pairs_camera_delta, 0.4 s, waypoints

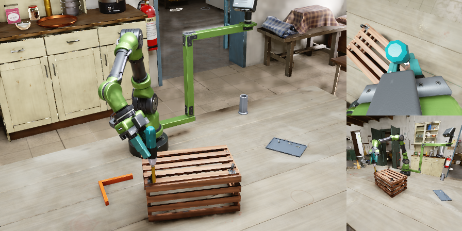R -74 110 1348, 54 84 7, -54 41 -74, 29. Camera 981, -4 -89 -46

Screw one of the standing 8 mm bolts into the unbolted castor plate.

position x=+0 y=-2 z=-1 rotation rx=-0.1 ry=-0.9 rz=-0.5 grip=-29
